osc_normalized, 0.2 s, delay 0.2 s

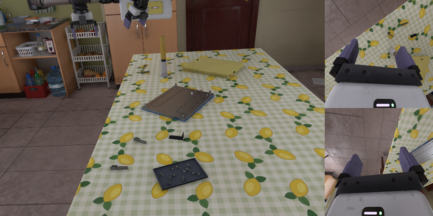R 401 -270 309, 0 0 -100, -31 95 0, 94. L 286 -39 331, -35 -41 -84, -76 65 0, 94. Base. Camera 1700 194 571, -88 -7 -47, -5 100 -6

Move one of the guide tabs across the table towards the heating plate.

[0.000, 0.000, 0.000, 0.000, 0.000, 0.000, -1.00, 0.000, 0.000, 0.000, 0.000, 0.000, 0.000, -1.00, -0.224, -0.003, 0.117]
